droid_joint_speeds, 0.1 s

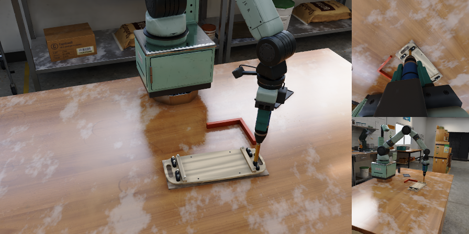R joints -7 43 13 98 -13 41 -27, 490 108 940, 0 0 -100, 79 -61 0, 36. Camera 1178 -361 1541, -77 24 -59, 30 95 0

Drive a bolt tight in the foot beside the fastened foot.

[-0.08, 0.05, -0.03, -0.16, -0.01, 0.21, 0.04, 0.72]
